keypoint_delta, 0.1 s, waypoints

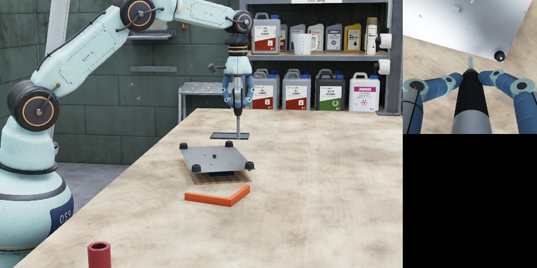R 113 286 1780, 0 100 -2, 9 2 100, 24, tips 0 -19 146, 19 10 146, -17 10 146. Base. Camera 1244, 0 21 98, 100 1 0

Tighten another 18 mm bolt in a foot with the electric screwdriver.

R492499545511501516494500486t500527483i465481472m534480472 B500500500
